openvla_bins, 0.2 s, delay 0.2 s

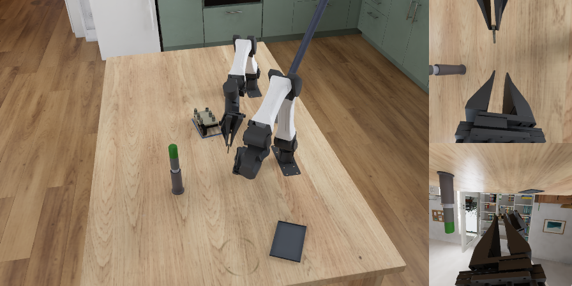R 55 3 1573, -3 86 -51, 98 14 17, 13. L 89 56 1490, -36 39 85, 91 33 24, 22. Camera 1064, -4 -80 -60

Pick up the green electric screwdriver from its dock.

109 111 151 146 147 130 35 123 129 128 109 142 141 178
